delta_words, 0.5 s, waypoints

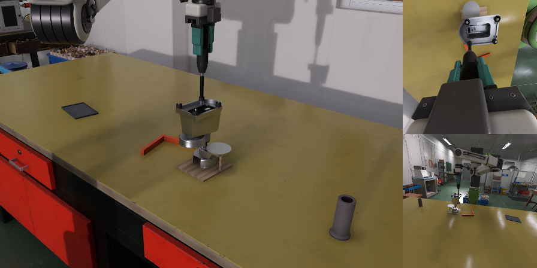R 8 239 1063, 0 100 1, -64 0 -77, 33. Base. Camera 1346, 1 43 90, 100 -2 0

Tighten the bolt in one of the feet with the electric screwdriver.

R down 3 tipaway 0 close 32
